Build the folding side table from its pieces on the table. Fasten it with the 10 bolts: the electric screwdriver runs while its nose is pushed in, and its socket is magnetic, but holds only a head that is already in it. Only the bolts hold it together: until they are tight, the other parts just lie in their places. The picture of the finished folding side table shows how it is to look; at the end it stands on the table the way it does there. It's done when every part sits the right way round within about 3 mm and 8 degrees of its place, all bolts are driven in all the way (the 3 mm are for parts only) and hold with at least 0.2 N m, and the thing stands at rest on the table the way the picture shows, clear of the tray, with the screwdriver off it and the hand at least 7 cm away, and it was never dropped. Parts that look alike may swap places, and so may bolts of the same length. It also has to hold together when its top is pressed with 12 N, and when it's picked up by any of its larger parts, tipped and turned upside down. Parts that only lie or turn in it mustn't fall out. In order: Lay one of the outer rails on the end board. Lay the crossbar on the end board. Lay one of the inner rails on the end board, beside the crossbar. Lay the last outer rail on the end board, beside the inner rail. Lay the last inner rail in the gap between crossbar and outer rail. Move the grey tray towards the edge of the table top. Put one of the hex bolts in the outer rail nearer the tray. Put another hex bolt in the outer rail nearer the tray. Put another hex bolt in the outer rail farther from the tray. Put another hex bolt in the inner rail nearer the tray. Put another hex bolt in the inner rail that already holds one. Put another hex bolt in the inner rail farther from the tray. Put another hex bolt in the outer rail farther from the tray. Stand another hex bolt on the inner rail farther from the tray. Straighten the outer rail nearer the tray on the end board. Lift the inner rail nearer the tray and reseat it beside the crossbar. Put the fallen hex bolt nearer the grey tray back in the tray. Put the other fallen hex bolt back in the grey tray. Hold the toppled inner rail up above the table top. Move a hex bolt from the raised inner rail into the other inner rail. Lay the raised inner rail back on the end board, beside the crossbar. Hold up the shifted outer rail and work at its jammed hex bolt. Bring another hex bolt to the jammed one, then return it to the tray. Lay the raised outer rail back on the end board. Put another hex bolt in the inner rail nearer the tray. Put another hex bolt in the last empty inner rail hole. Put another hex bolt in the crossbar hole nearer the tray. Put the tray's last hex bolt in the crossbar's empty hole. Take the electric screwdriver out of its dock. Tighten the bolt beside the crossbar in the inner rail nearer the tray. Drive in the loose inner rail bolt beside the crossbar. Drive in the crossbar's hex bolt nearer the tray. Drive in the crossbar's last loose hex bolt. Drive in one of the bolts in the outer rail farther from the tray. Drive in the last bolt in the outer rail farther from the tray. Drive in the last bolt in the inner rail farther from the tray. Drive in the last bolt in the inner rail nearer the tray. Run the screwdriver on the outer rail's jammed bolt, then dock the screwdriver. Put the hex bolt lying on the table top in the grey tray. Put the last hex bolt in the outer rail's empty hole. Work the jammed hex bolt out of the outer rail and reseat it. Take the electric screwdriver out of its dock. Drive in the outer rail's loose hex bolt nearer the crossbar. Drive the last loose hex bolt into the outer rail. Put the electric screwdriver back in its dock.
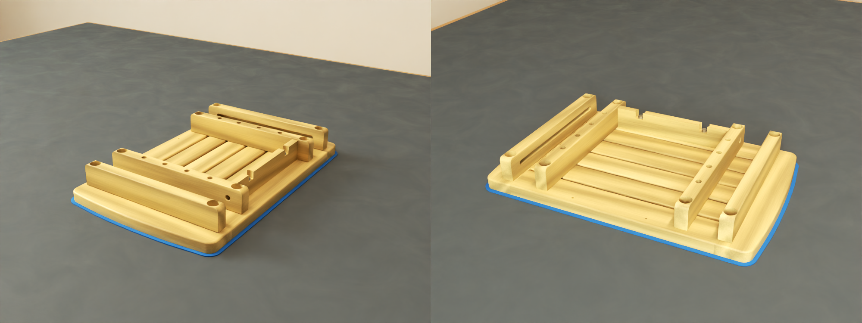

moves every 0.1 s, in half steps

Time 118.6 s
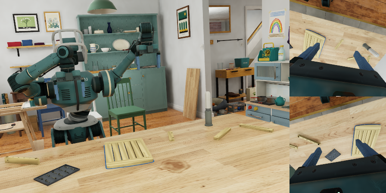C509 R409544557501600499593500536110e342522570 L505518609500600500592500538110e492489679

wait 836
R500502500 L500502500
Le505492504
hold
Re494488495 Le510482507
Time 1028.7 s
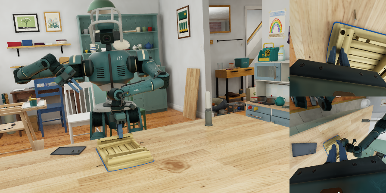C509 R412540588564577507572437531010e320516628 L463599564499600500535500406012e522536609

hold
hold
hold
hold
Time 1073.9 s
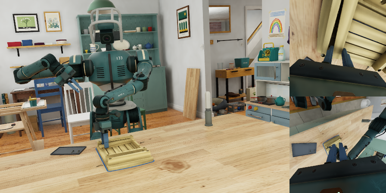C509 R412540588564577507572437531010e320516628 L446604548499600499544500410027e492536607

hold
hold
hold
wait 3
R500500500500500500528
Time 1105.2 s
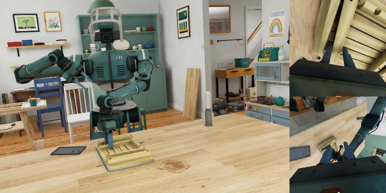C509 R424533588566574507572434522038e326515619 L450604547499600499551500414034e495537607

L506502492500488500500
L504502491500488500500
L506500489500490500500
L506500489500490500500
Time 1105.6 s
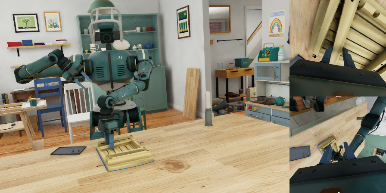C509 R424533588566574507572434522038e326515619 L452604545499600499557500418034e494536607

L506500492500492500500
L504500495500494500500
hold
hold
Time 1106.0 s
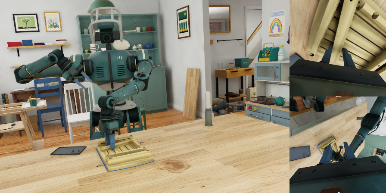C509 R424533588566574507572434522038e326515619 L452604544498600499561500420034e492536607

hold
hold
hold
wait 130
L500500500500500500503
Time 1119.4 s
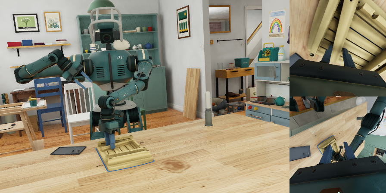C509 R424533588566574507572434522038e326515619 L452604544499600499560500420034e492536607

L503500502
L508498506
L515500514500502500500
L519500517e544502498
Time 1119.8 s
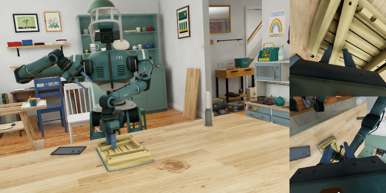C509 R424533588566574507572434522038e326515619 L454604546499600499560500420037e497537607

L521500519500502500500
L522498517501504498500
L516500515503502500500
L511500508
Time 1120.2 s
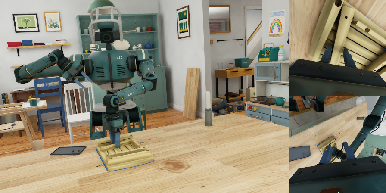C509 R424533588566574507572434522038e326515619 L458604549499600500559500419037e505537607

L506504505
L503506502
L500506500
hold
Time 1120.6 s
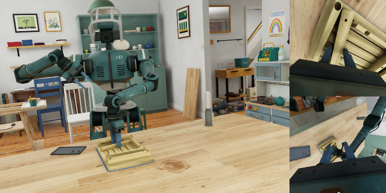C509 R424533588566574507572434522038e326515619 L459605550499600500559501419037e506538607

L500502500
L500500500500502500463
hold
L501500498500500500500
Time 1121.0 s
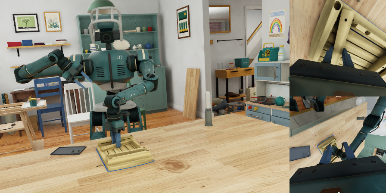C509 R424533588566574507572434522038e326515619 L459605550499600500558501419027e506538607

hold
L500500500
hold
hold
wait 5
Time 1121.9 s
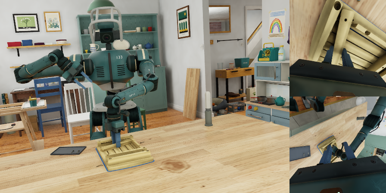C509 R424533588566574507572434522038e326515619 L459605550499600500558501419027e506538607

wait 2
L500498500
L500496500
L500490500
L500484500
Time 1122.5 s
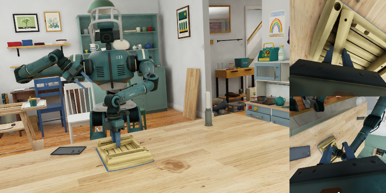C509 R424533588566574507572434522038e326515619 L459603550499600500558501419027e506538607

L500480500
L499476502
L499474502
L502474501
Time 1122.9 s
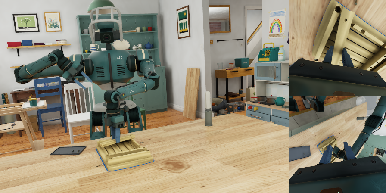C509 R424533588566574507572434522038e326515619 L459599550499600500558501419027e508536607

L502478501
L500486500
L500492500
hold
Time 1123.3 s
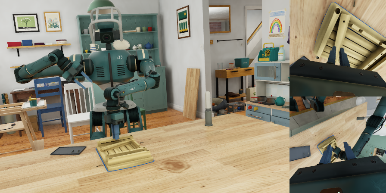C509 R424533588566574507572434522038e326515619 L459595550499600500558501419008e509534607

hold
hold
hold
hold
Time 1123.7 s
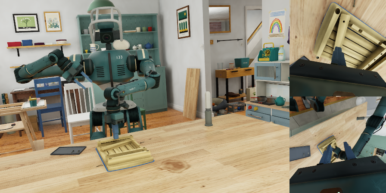C509 R424533588566574507572434522038e326515619 L459595550499600500558501419000e509534606

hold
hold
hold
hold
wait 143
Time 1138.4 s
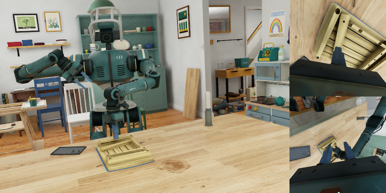C509 R424533588566574507572434522038e326515619 L459595550499600500558501419000e509534607

L500500500500500500538
hold
hold
hold
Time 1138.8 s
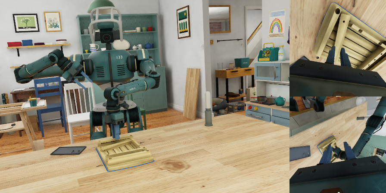C509 R424533588566574507572434522038e326515619 L459595550499600500558501419022e509534607

hold
hold
hold
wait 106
L500506500
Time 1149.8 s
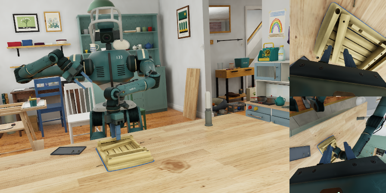C509 R424533588566574507572434522038e326515619 L459595550499600500558501419038e509534607

L498524499500498500500
L498538499
L498540499
L498530499
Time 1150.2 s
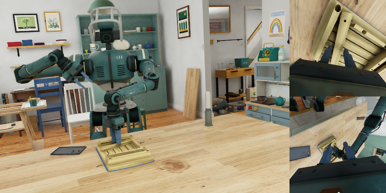C509 R424533588566574507572434522038e326515619 L459602550499600500559501419038e507537607

L500520500498498499500
L501510498
L501506498
L501504498
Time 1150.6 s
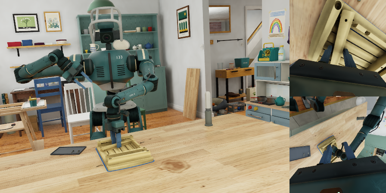C509 R424533588566574507572434522038e326515619 L459605550499600500560500420038e506539608

hold
hold
L500500500500500500462
hold
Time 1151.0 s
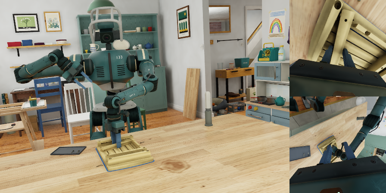C509 R424533588566574507572434522038e326515619 L459605550499600500560500420034e505539608

hold
hold
hold
hold
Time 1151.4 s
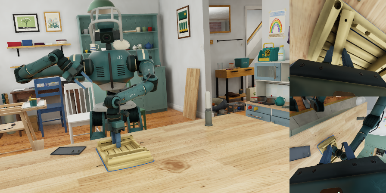C509 R424533588566574507572434522038e326515619 L459605550499600500560500420027e505539608

hold
hold
hold
hold
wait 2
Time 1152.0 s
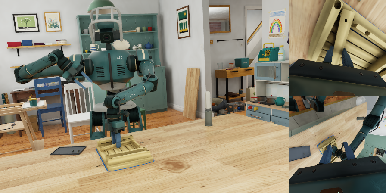C509 R424533588566574507572434522038e326515619 L459605550499600500560500420027e505539608

hold
hold
hold
hold
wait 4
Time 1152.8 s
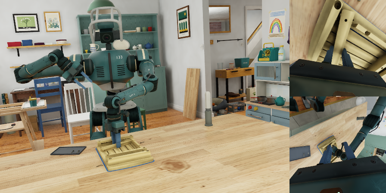C509 R424533588566574507572434522038e326515619 L459605550499600500560500420027e505539608

hold
hold
hold
hold
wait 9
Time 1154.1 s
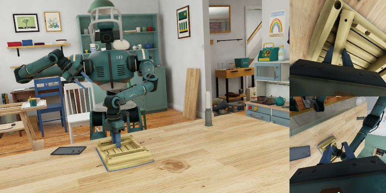C509 R424533588566574507572434522038e326515619 L459605550499600500560500420027e505539608

hold
hold
hold
hold
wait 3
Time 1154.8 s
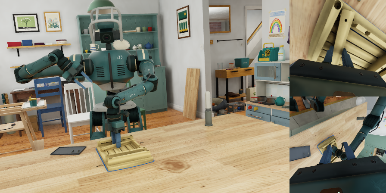C509 R424533588566574507572434522038e326515619 L459605550499600500560500420027e505539608

hold
hold
hold
hold
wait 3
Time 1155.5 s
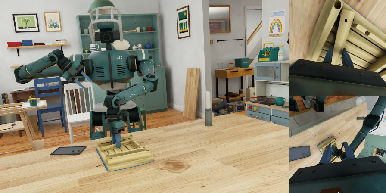C509 R424533588566574507572434522038e326515619 L459605550499600500560500420027e505539608

hold
hold
hold
hold
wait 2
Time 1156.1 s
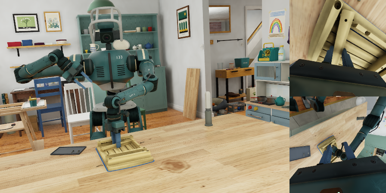C509 R424533588566574507572434522038e326515619 L459605550499600500560500420027e505539608

hold
hold
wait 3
L500498500
L500496500
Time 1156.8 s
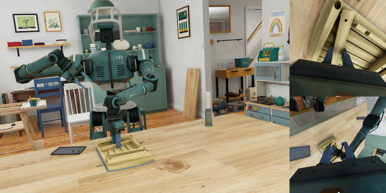C509 R424533588566574507572434522038e326515619 L459605550499600500560500420027e505539608

L500494500
L498494499
L498494499
L500494500
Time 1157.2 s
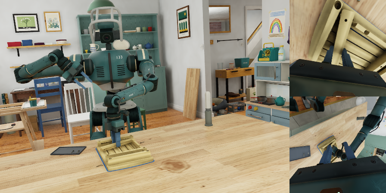C509 R424533588566574507572434522038e326515619 L459604549499600500560500420027e505538607

hold
hold
hold
hold
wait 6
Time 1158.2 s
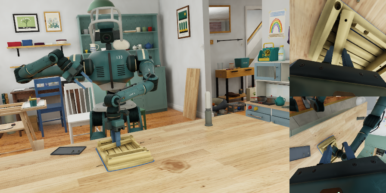C509 R424533588566574507572434522038e326515619 L459604550499600500560500420027e506538607

hold
hold
hold
hold
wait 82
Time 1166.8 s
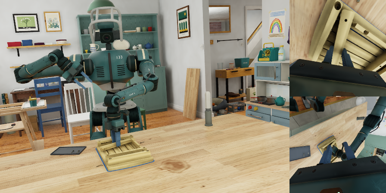C509 R424533588566574507572434522038e326515619 L459604550499600500560500420027e506538607

hold
L500496500
L500492500e505490496
L500488500
L500486500
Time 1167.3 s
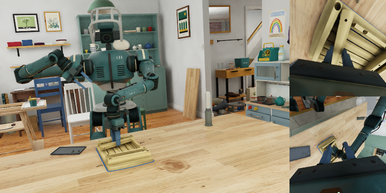C509 R424533588566574507572434522038e326515619 L459603549499600499560500420027e507537607

L500482500
L502480501
L500480500
L500482500
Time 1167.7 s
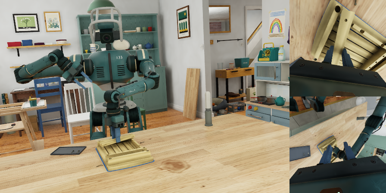C509 R424533588566574507572434522038e326515619 L459598550499600499560500420027e508535606

L500482500
L500482500
L500484500
L500488500
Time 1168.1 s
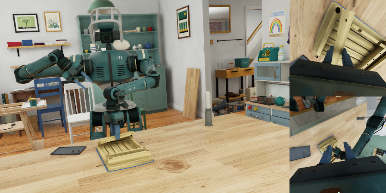C509 R424533588566574507572434522038e326515619 L459595550499600500560500420027e508534606

L500490500
L498492499
hold
hold
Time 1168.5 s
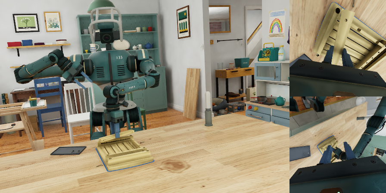C509 R424533588566574507572434522038e326515619 L459593549499600500560500420027e508533606

hold
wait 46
L500498500
R502498501 L500494500
R504496501 L501486498
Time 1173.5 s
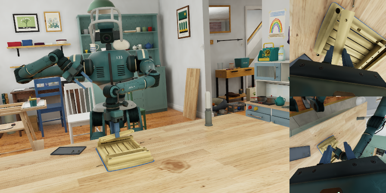C509 R424533588566574507572434522038e326515619 L459592549499600500560500420027e508533606

R507494500 L502474501500498503500
R512492501501502498500 L499462504500492507500
R514490501503504500500 L497456510500484510500
R517488501503502500500 L496454515501478516500
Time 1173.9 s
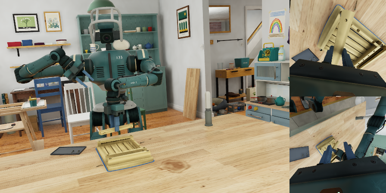C509 R427531588567574507572433520038e327514617 L458584551494600499566503425027e512531606

R517490501503502500500 L495454519500474520500
R517490501501502498500 L494454521503472522500e548496509
R517490501501502498500 L495454524503472522500
R517490501504502498500 L496454525505472524500
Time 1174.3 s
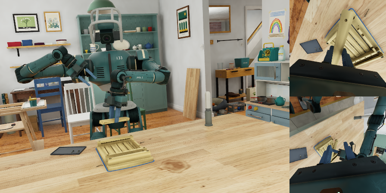C509 R431529588568573508571432518038e330514614 L457574556478597497579516440027e523530608

R519492502 L495458529506472522500
R522494501501502498500 L494460531507472523500
R520496500501504498500 L496460532507472523500
R519498502503504500500e509492492 L499460532507472523500
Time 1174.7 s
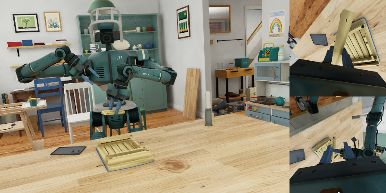C509 R435528589568573507571431515038e332514612 L457565562462592495585533459027e532532612

R519498502503502500500 L497460533510472523500
R522498501501502498500 L497458533512474524500
R522502501503502500500 L497460533512474524500
R520500500503502500500 L497456533513476522500
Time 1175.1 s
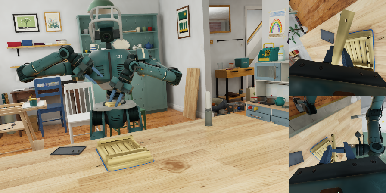C509 R439528589569572508571431513038e335513609 L456556569448585492584550480027e540533617

R517502501501502498500 L495458534515476524500
R517504501502502497500 L496460532515476524500
R519506502504504498500 L497460533515478524500
R519508502 L497458533514480521500
